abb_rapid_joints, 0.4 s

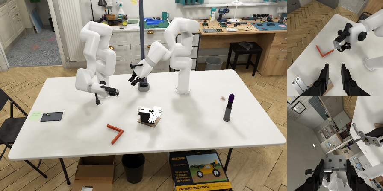R joints -44 -14 22 156 94 93 -19, 438 -218 1037, 42 91 0, -50 23 -83, 49. L joints 9 -11 31 121 49 40 129, 428 -86 1113, 16 -68 -72, -90 -41 19, 30. Camera 1769 -90 1938, -82 4 -58, 6 100 -2
T_ROB_R: MoveAbsJ [-44.3,-14.4,21.5,156.4,94.2,93.0,-19.4], vmax, fine, tool0;
T_ROB_R: g_MoveTo 49.0;
T_ROB_L: MoveAbsJ [9.1,-10.6,31.2,120.9,49.3,40.0,129.1], vmax, fine, tool0;
T_ROB_L: g_MoveTo 29.7;

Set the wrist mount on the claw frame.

T_ROB_R: MoveAbsJ [-37.0,-5.8,25.9,158.7,110.1,99.0,-33.0], vmax, fine, tool0;
T_ROB_R: g_MoveTo 37.3;
